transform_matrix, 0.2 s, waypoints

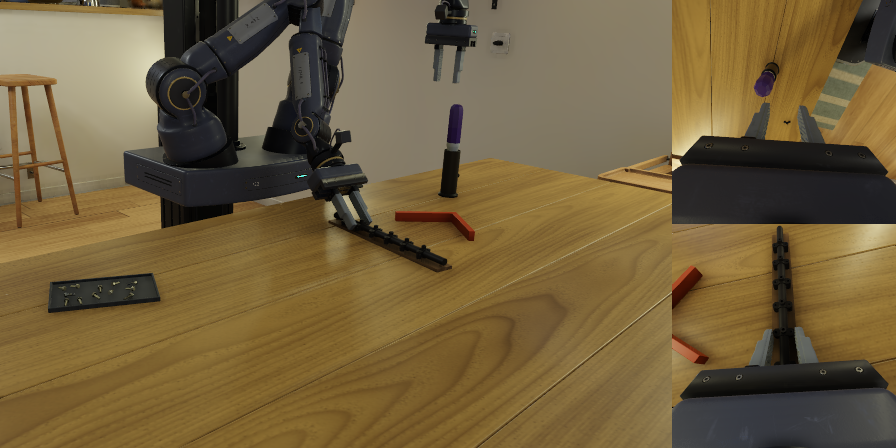R 466 -56 23, 74 -10 -67, -15 -99 -1, 29. L 372 340 281, -1 -1 -100, -98 -18 1, 38. Base. Camera 1264 -976 397, -65 70 -30, 72 69 5
right matrix: 0.659 -0.147 0.738 0.466 -0.105 -0.989 -0.104 -0.056 0.745 -0.009 -0.667 0.023; gripper: 0.029
left matrix: 0.182 -0.983 -0.007 0.372 -0.983 -0.182 -0.011 0.340 0.009 0.009 -1.000 0.281; gripper: 0.038
base: 0.000 0.000 0.000

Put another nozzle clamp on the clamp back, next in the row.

right matrix: 0.660 -0.147 0.737 0.466 -0.105 -0.989 -0.103 -0.056 0.744 -0.009 -0.668 0.022; gripper: 0.044
left matrix: 0.173 -0.985 0.001 0.372 -0.985 -0.173 -0.011 0.342 0.011 0.001 -1.000 0.279; gripper: 0.043
